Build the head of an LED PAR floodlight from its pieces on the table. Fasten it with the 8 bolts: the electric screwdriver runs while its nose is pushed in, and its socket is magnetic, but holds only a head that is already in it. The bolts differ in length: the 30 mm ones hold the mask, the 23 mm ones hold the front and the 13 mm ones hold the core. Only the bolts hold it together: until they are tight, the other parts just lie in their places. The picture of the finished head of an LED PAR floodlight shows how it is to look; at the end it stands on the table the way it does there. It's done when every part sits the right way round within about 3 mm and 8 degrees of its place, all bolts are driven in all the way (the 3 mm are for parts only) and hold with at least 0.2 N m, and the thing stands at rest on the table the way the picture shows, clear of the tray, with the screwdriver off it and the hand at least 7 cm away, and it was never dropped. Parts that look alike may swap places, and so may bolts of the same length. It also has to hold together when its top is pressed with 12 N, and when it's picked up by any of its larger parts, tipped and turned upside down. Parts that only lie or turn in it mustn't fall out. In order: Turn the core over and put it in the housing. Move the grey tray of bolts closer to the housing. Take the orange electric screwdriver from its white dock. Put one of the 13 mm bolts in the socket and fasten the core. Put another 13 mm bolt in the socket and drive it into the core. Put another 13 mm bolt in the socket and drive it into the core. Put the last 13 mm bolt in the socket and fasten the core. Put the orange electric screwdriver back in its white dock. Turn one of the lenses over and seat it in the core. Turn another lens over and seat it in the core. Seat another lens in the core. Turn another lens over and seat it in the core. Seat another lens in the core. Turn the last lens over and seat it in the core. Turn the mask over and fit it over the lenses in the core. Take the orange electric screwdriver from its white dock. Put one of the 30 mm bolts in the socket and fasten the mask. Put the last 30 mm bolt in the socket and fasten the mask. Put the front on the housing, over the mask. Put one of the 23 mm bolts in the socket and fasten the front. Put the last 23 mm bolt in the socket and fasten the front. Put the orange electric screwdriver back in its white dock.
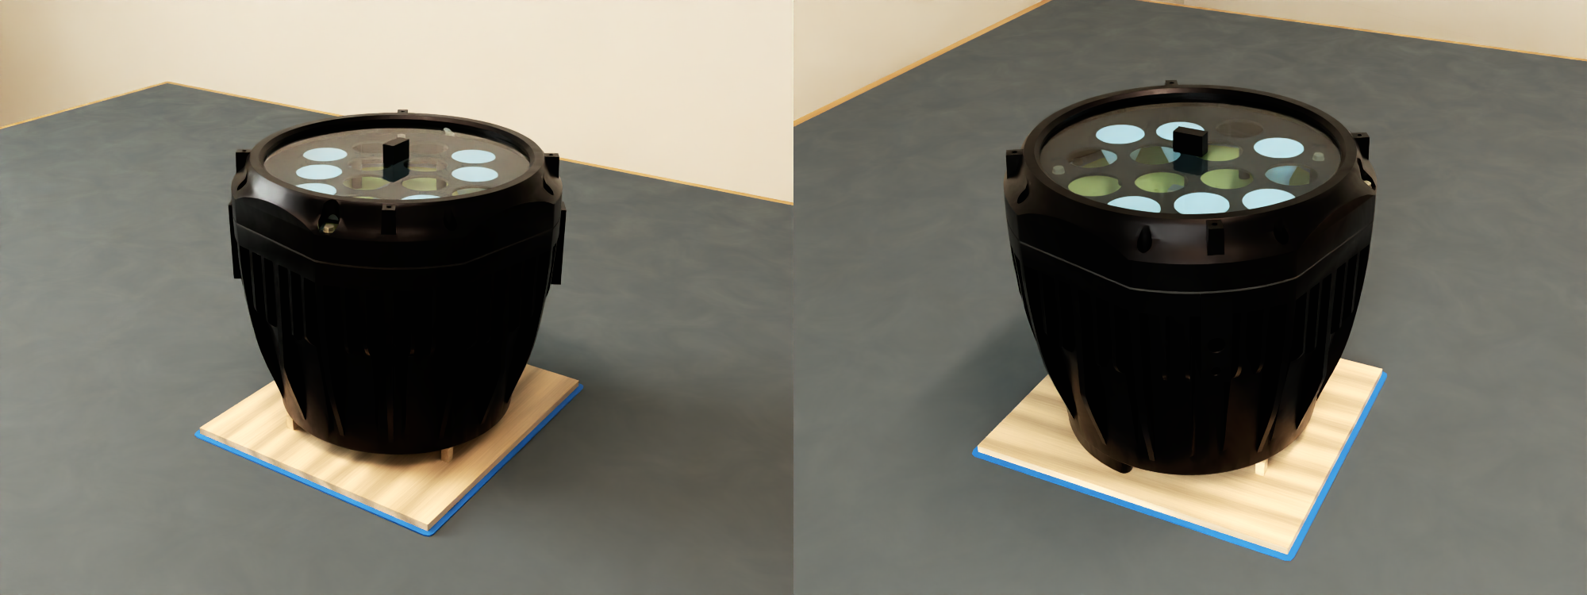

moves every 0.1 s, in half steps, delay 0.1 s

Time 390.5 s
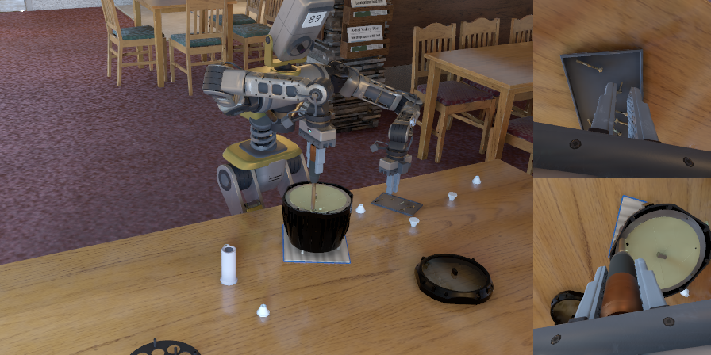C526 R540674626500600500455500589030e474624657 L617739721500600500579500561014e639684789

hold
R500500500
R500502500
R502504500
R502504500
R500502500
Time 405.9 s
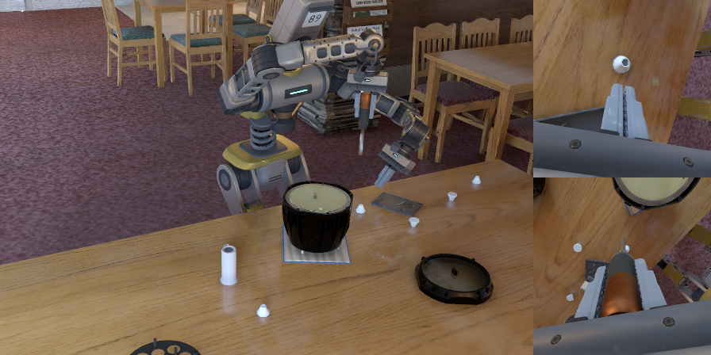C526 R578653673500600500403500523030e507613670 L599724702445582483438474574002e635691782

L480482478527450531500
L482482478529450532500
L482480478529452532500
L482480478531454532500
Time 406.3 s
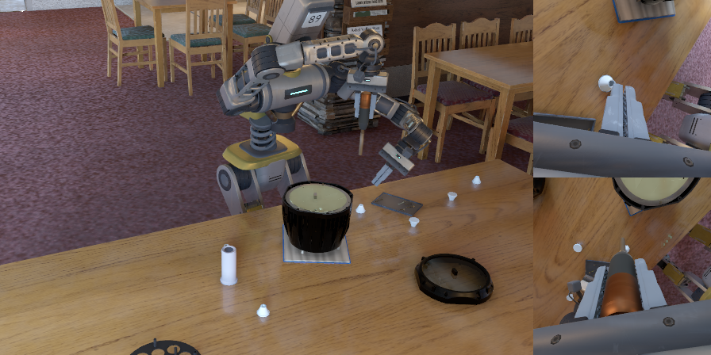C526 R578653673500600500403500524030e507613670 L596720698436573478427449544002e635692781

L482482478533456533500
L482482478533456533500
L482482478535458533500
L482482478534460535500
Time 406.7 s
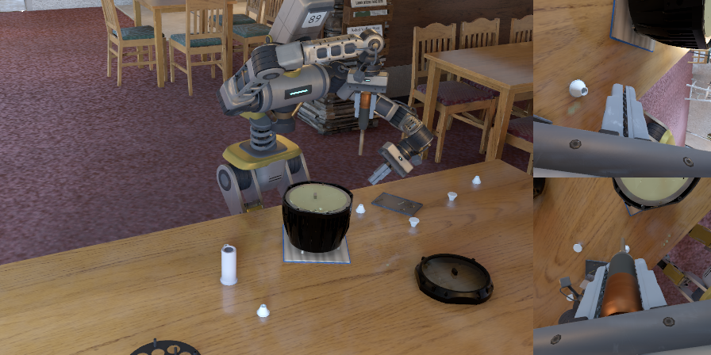C526 R578653673500600500403500524030e507613670 L592716693427563472434425505002e634694780

L482480476536460535500
L484480477536462537500
L484482477538464538500
L484482479540464538500
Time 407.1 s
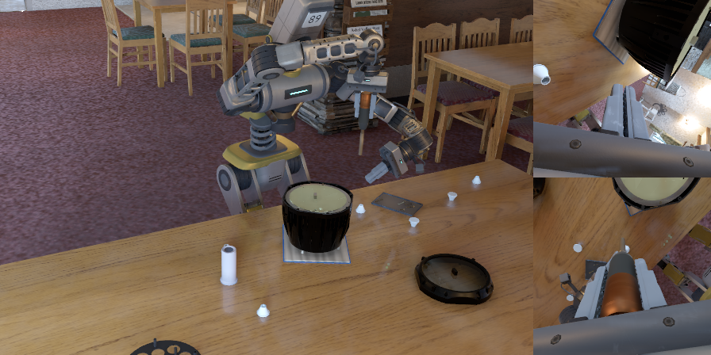C526 R578653673500600500403500524030e507613670 L588712688421551465460415467002e632696779

L483480481540466538500e500500500
L483480481538468538500
L484480479539470540500
L484482479541470540500
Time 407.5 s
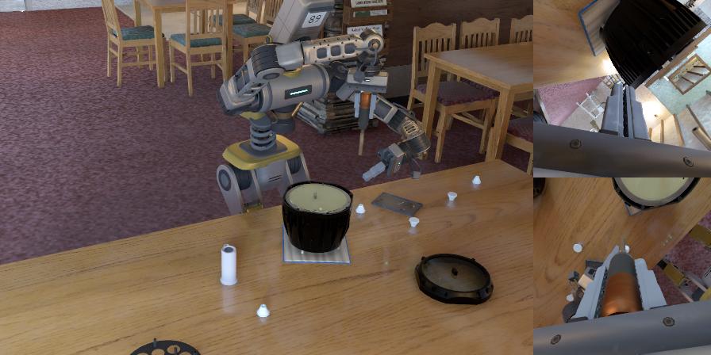C526 R578653673500600500403500524030e507613670 L585708684418539458496423436002e632696778

L486482479541472540500
L486480479539474542500
L486480479541474542500
L486482479541476542500
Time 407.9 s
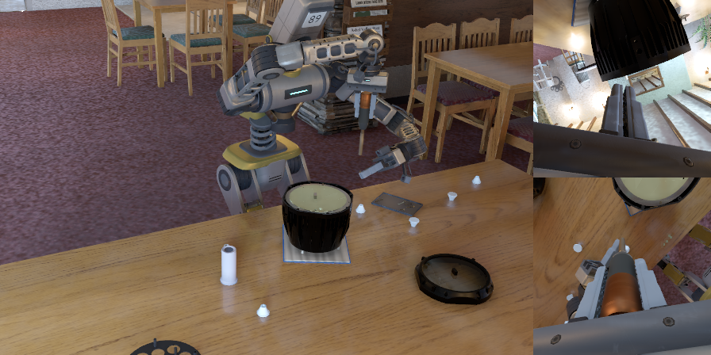C526 R578653673500600500403500524030e507613670 L581703679417526451535455418002e631698777

L486482479539478542500
L487478481533482539500e501496496
L491476484529486532500
L494478489522488522500
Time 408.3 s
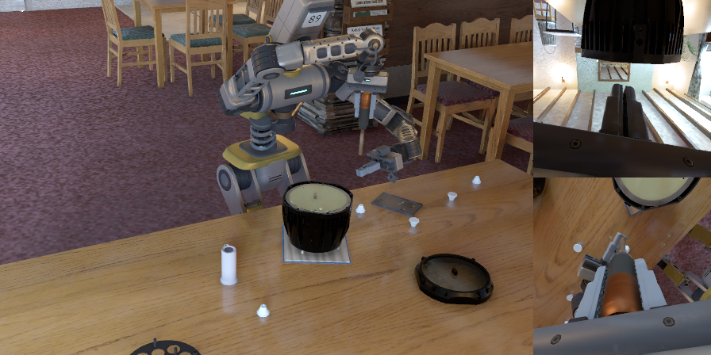C526 R578653673500600500403500524030e507613670 L578699675418517445553487416002e630698776

L495480493514492515500
L499484496507496507500
L500490498
hold
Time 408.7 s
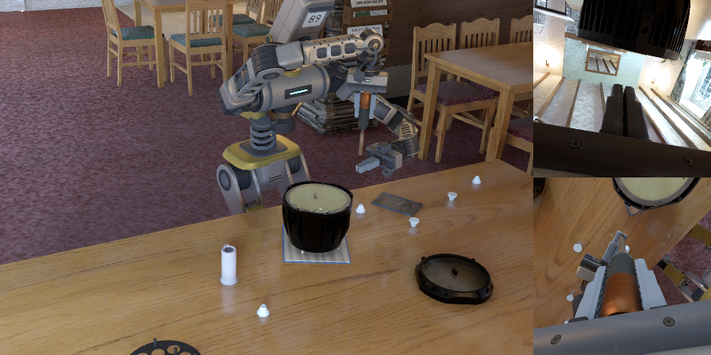C526 R578653673500600500403500524030e507613670 L577695673419514443558500418002e631696776

L500498500
hold
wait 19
L500500500500500500509
hold
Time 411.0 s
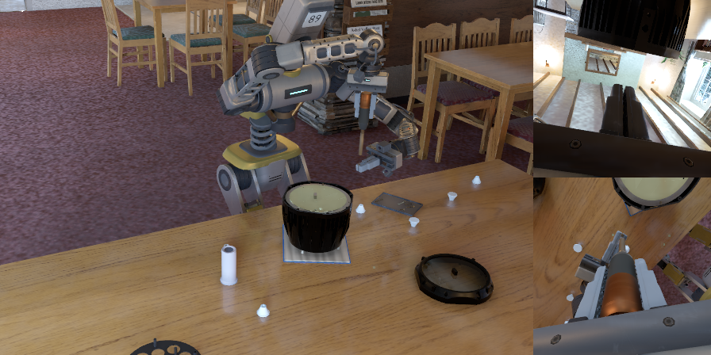C526 R578653673500600500403500524030e507613670 L578695673419514443558500418002e631696776

hold
hold
L500500500500500500509
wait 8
R500506500
R498526500
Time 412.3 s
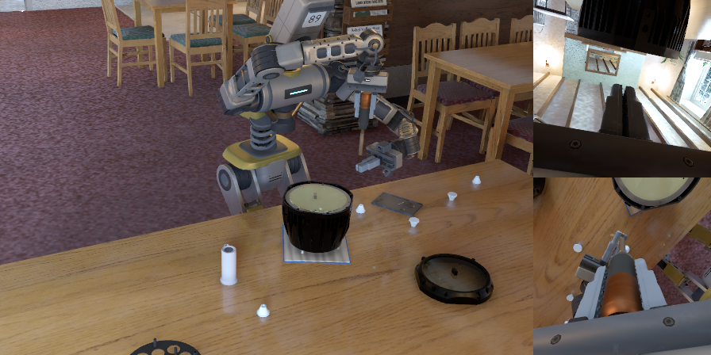C526 R578653673500600500403500524030e507613670 L578695673419514443558500418003e631696776

R498538498
R498528498e499520484
R500510500 L500498502
hold
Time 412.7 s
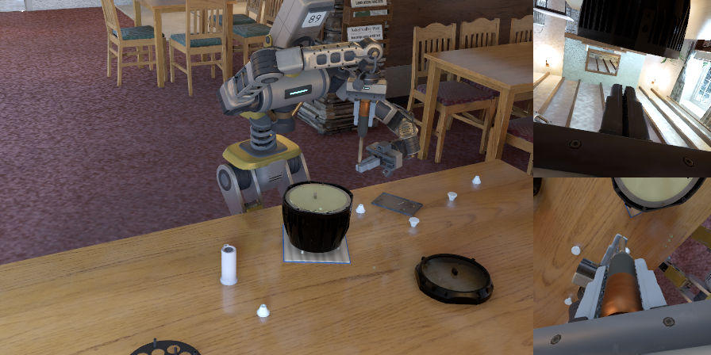C526 R578660673500600500403500524030e507617667 L578695673419514443558500418003e631696776

hold
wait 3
R500500500
R500502500
R498504502
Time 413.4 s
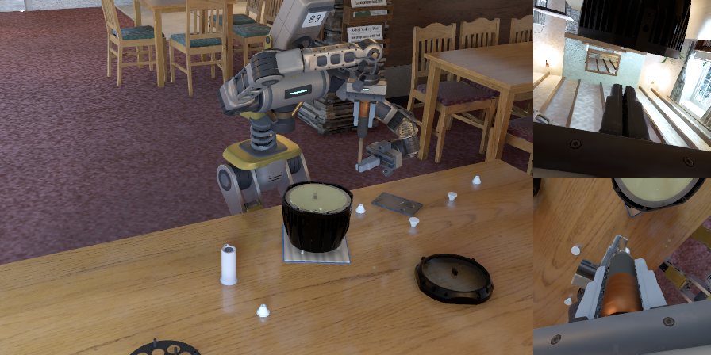C526 R578660673500600500403500524030e507617667 L578695674419514443558500418003e631696776

R498504502
R500504500
R500504500500498500500
R500504500500492500500
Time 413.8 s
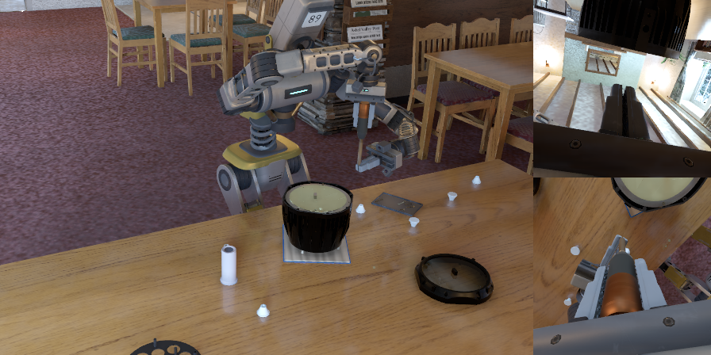C526 R578661673500600500403500524030e507617666 L577695674419515443558500418003e631696776

R500504500500484500500
R500504500500472500500
R500502500500460500500
R500500500500452500500
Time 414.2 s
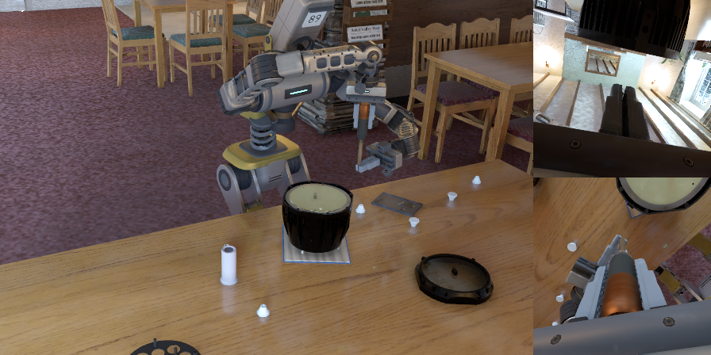C526 R578661673500600500401500511030e507618666 L578695674419515443558500418003e631696776

R500500500500450500500
R500500500500450500500e502504498
R500500502500450500500 L500500500500500502500
R500500502500450500500
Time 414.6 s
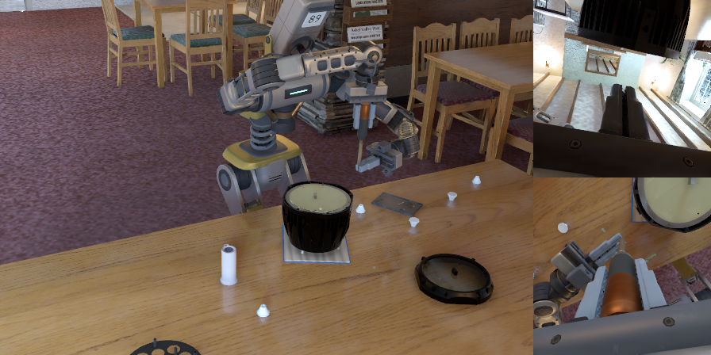C526 R578662673500600500404500470030e507620665 L578695674419514443558500418003e631696776

R500500502500450500500
R500500500500450500500
R500500500500450502500
R500500500500450502500
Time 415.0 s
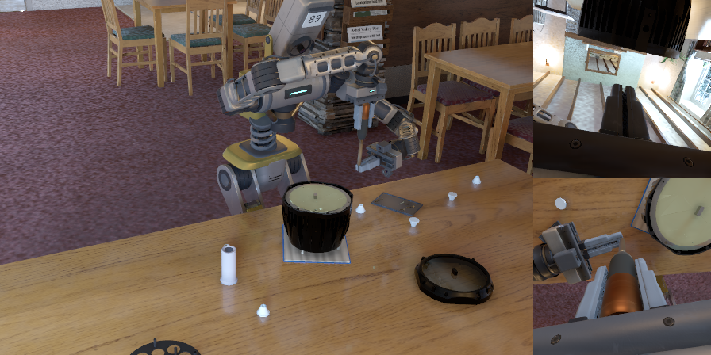C526 R578662673501600500419500441030e508622664 L578695674419514443558500418003e631697776

R500500500500450500500e500504498
R500500500500450500500
R500500502500448500500 L500498500
R500500500500448500500
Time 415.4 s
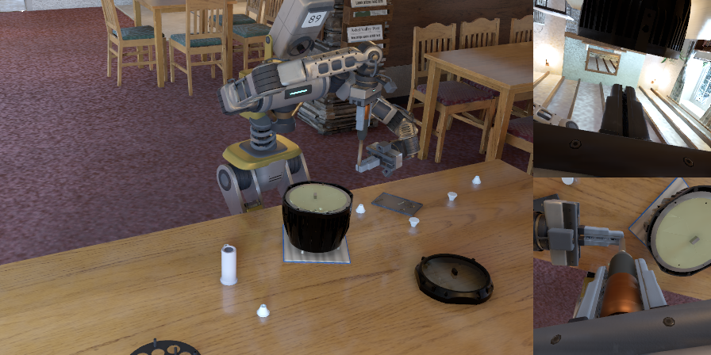C526 R578662673500600500451500413030e508624663 L577695673419514443558500418002e631697776

R500500500500454500500
R500500500500464500500
R500500500500476500500
hold
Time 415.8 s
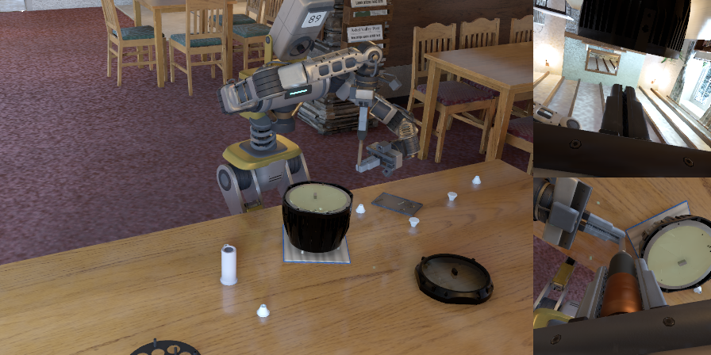C526 R578662673500600500478500402030e509626662 L578695673419514443558500418002e631697776

R500500500500498500500
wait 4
R500498500
R498492500
R498486500
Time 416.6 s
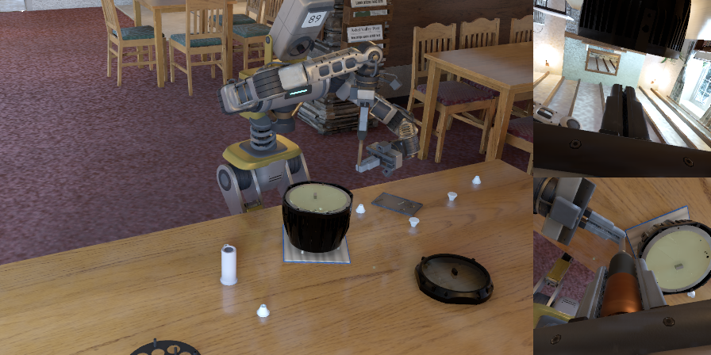C526 R578662673500600500483500401030e509626662 L578695673419514443558500418002e631697776

R500484500e501488506
R502486500
hold
hold
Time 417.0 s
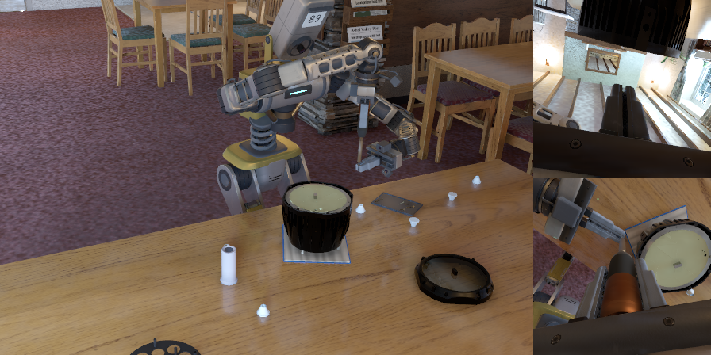C526 R578659673500600500483500401030e509624663 L578695673419514443558500418002e631697776

hold
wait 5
R500490500 L500500500498500502500
R500480500 L498500500497500506500
R500474500 L498500500494500511500
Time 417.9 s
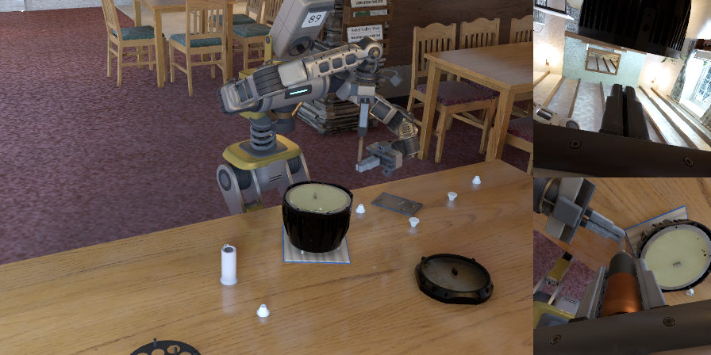C526 R578658673500600500483500401030e509624663 L578695673419513443558500418002e631697776

R500476500e500480512 L498500498489500514500
R500484500 L498500498490500512500
R500492500 L498498500492500509500
L500498500497500506500
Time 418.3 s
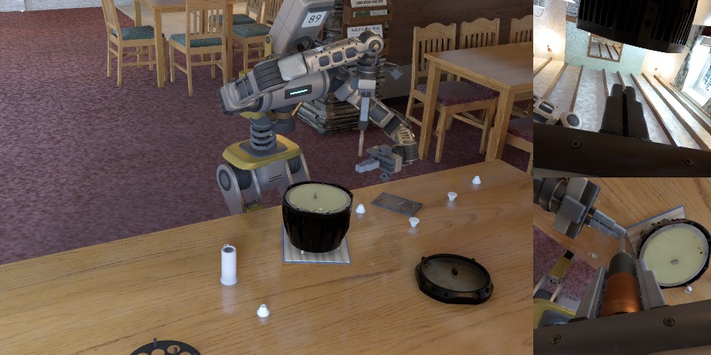C526 R578654673500600500483500401030e509621665 L577695673418502442558500418002e627703776

hold
hold
hold
hold
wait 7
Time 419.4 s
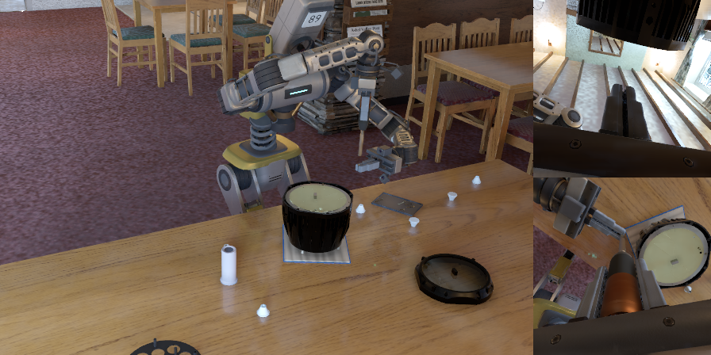C526 R578654673500600500483500401030e509621665 L577695673418500442558500418002e627703776

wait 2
R500502500
R500514502e493492503
R500528502e489486504
R500528500e487488502
R498518500
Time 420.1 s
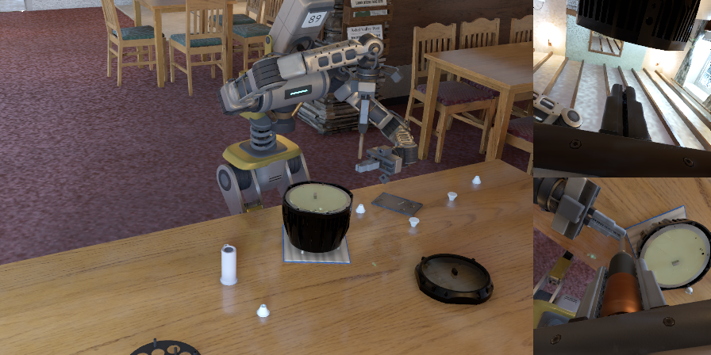C526 R578657673500600500483500401030e508620665 L577695673418500442558500418002e627703776

hold
hold
hold
hold
hold
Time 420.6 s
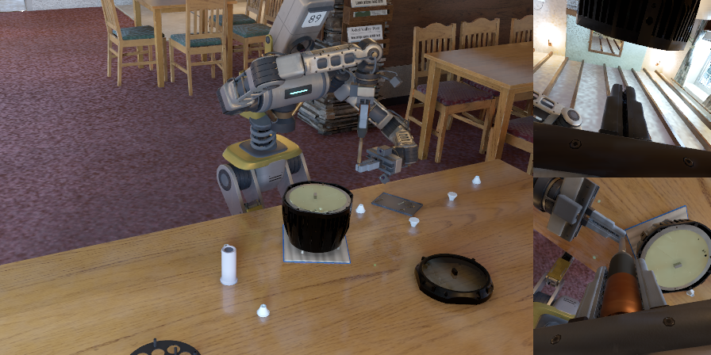C526 R578660673500600500483500401030e507619665 L577695673418500442558500418002e627703776

hold
R500500500
R500502500
R500504500
R500506500
R500504500
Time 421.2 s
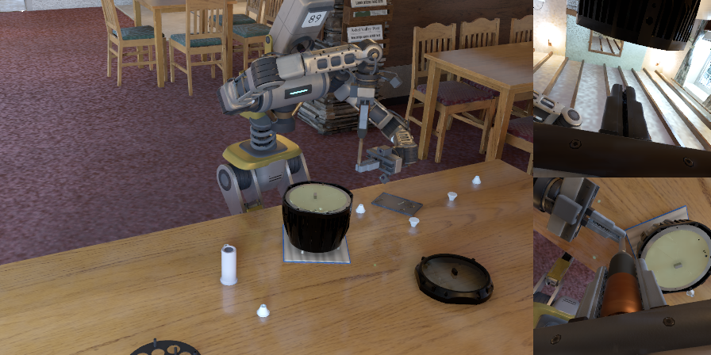C526 R578660673500600500483500401030e507620665 L577695673418500442558500418002e627703776

R500502500500502500500
R500500500500508500500
R498500500500516500500
R500500500500528500500e497490506
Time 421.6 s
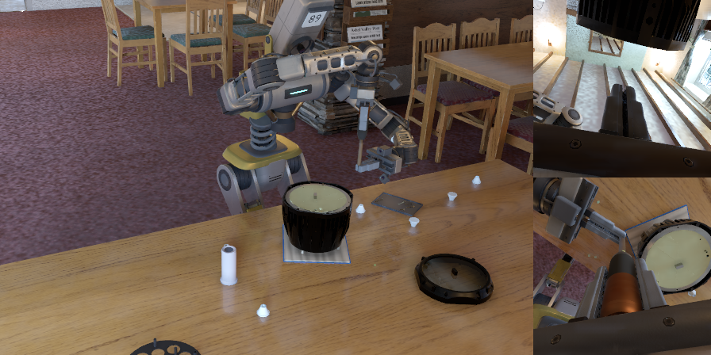C526 R578661673500600500480500402030e507620665 L577695673418500442558500418002e627703776

R500500500500540500500
R500498500500548500500
R500500500500550500500
R500500500500550500500
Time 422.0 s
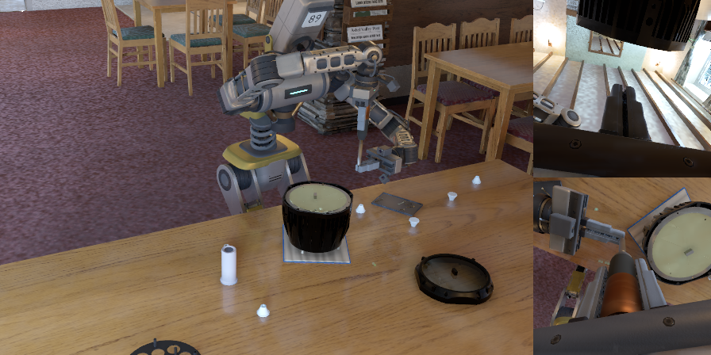C526 R578661673500600500454500411030e507618665 L577695673418500442558500418002e627703776

R500500500500550500500e498486510
R500500500500550500500
R500500502500550500500
R500500502500550500500
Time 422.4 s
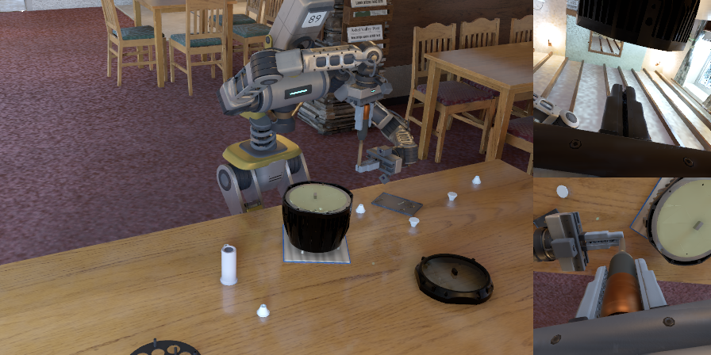C526 R578662673500600500422500438030e506615667 L577695673418500442558500418002e627703776

R500500500500550500500
R500500500500550500500e500488510
R500498500500550500500
R500498502500550500500
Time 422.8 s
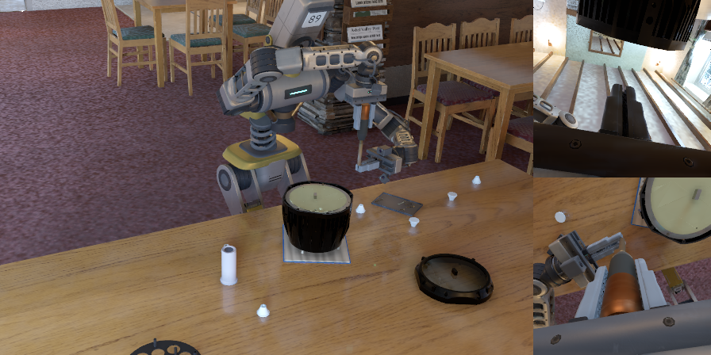C526 R578662673500600500404500471030e506613669 L577695673418500442558500418003e627703776

R500498500500550500500
R500500500500550500500
R500500500500546500500e498486510
R500498500500536500500
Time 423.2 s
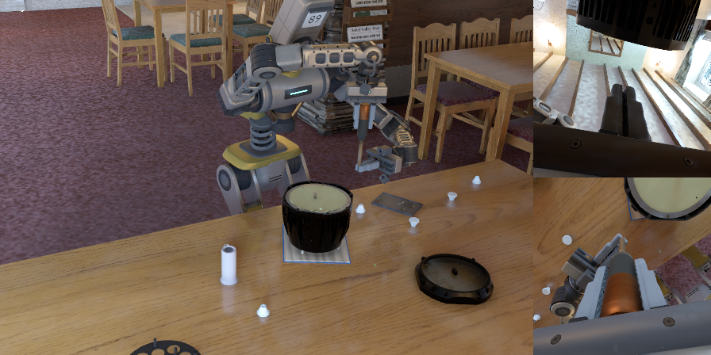C526 R578662673500600500400500504030e506612670 L577695673418500442558500418002e627703776

R500498500500524500500
R500500500500512500500
hold
R500498500
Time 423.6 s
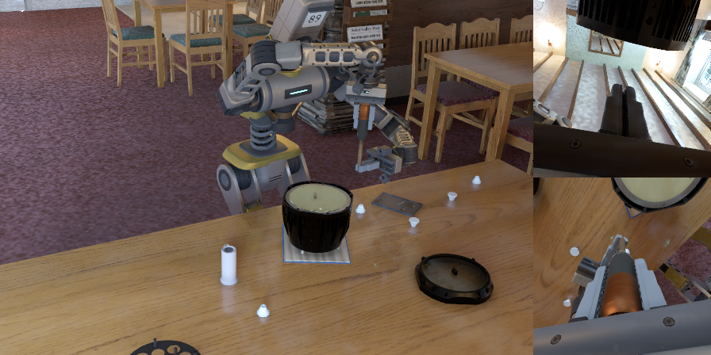C526 R578662673500600500403500524030e506611671 L577695673418500442558500418002e627703776

hold
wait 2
L500500500500500500514
L500500500500500500508
hold
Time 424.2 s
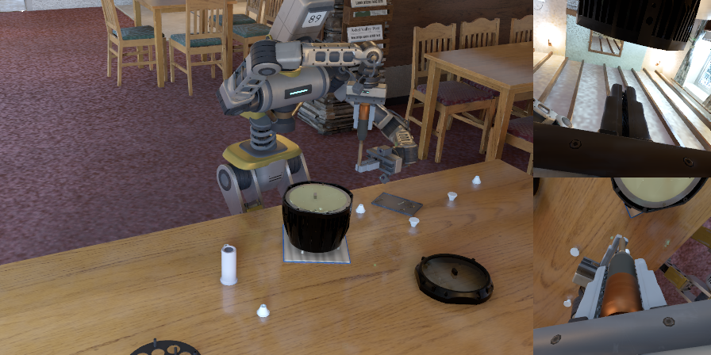C526 R578662673500600500403500524030e506611671 L577695673418500442558500418015e627703776

hold
hold
hold
hold
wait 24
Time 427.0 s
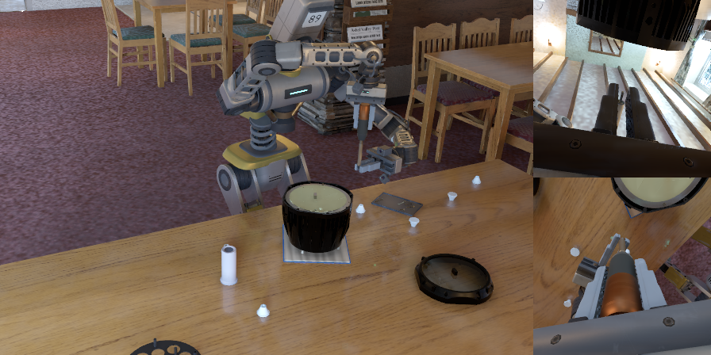C526 R578662673500600500403500524030e506611671 L577695673418500442558500418010e627703776

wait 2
R500496500
R500494500
R498490500 L504500503
R498486498 L509500508
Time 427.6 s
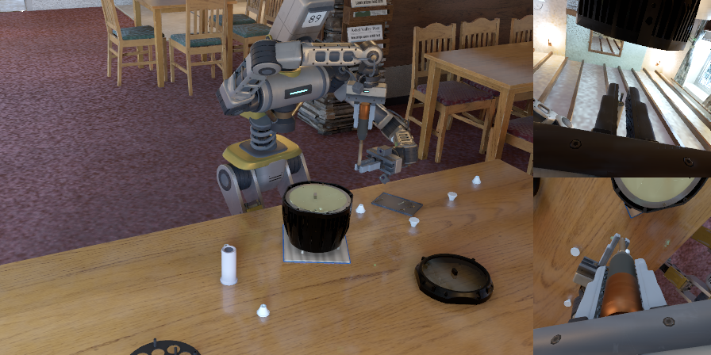C526 R578661673500600500403500524030e506610671 L577695673418500442558500418010e627703776

R496486489 L516500513
R490492478 L521502516498502498503
R483498460 L527504521497506495500
R478504443 L532508524494512491500
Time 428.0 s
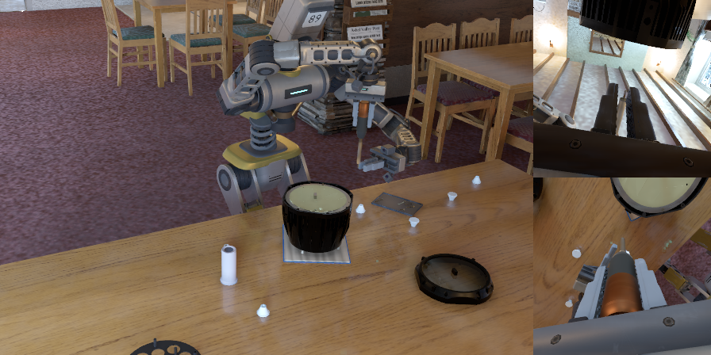C526 R576659668500600500403500524030e504611670 L582695677417501444556498417013e628703779

R475512428 L532514526489520484500
R474518420e479518480 L530518526482528476500
R476522422 L525522527477534469500
R480520431 L523528529476540465506
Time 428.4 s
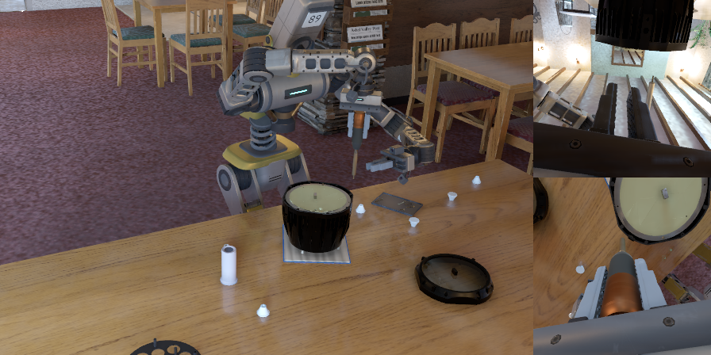C526 R571662654500600500403500524030e501614666 L588698682410507457541483411013e629701778

R484518446 L523532527474544463500
R487516463 L524534525475546461500
R492512480 L524536525475544461500
R496508491 L526534523473544460506
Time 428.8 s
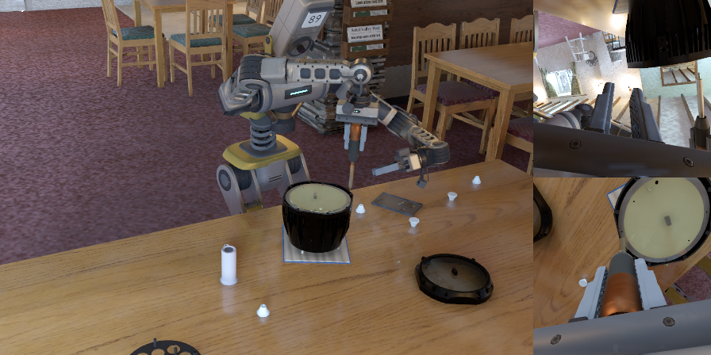C526 R568667643500600500403500524030e499618663 L593705687405528484503459409019e630695768

R498504498 L528534524472544462500
L530534524472544462500
L532536524475544461500e506468481
L530534522475544461505
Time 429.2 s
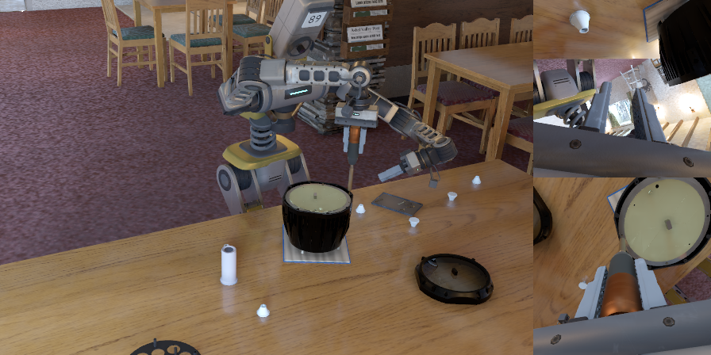C526 R567668642500600500403500524030e498619662 L600713693415553505462446425025e630689760

L533534520473544460500
L533534520473544460500e514472503
L535534519472544462500
L537534517472544462500e515476515
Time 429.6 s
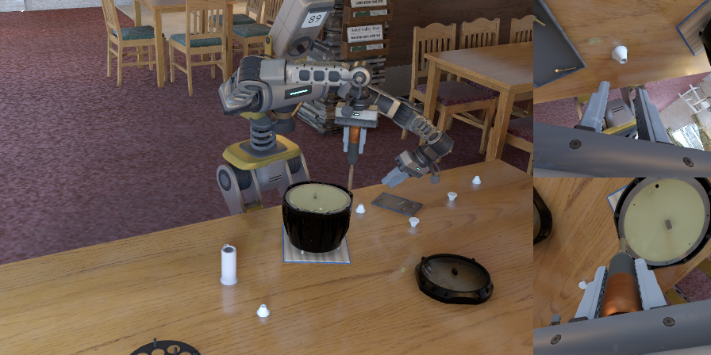C526 R567668643500600500403500524030e498619662 L608721697442579517422452459030e633682760

L538532515472544462500
L538530515473544460500
L536530515475544461500
L537528511474542463500
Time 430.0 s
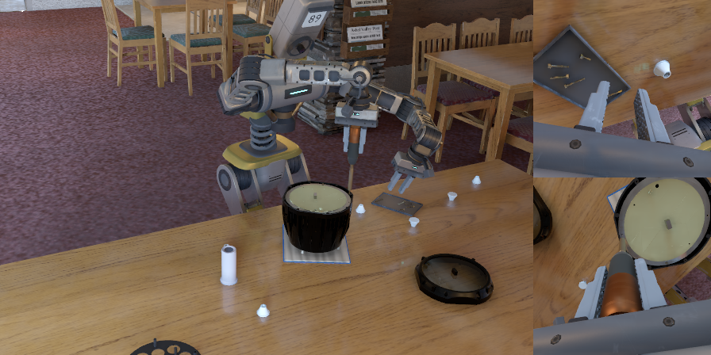C526 R567668643500600500403500524030e498619662 L615727700469594515405470492030e635680763

L535528511476538467500
L528532511481532472500
L521532508486524479500
L513530505490516486500
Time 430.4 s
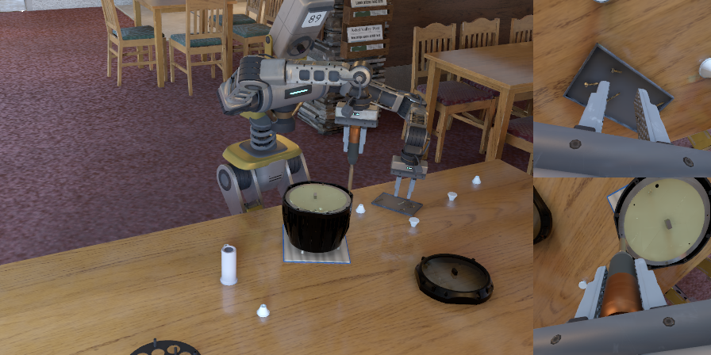C526 R567668643500600500403500524030e498619662 L622734702495600504402494521030e638679771

L508524501494510491500
L502516502
L500508500
hold
